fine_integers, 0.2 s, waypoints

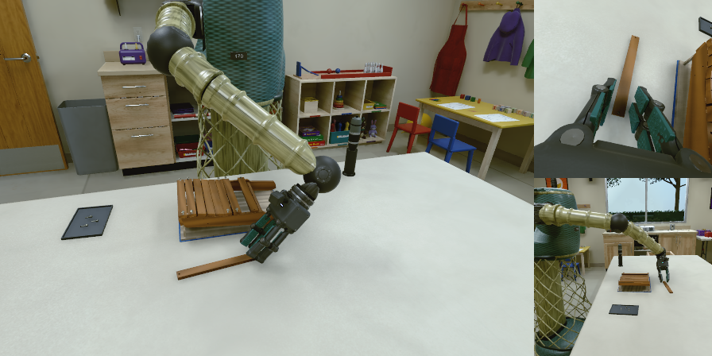R 854 32 31, 22 -67 -71, -95 -31 0, 34. Base. Camera 1463 4 517, -89 8 -45, 8 100 2
85404,3230,3066,20602,-14969,8552,3394,0,0,0

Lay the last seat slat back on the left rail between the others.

85310,3136,3537,20592,-14960,8559,3396,2,0,1
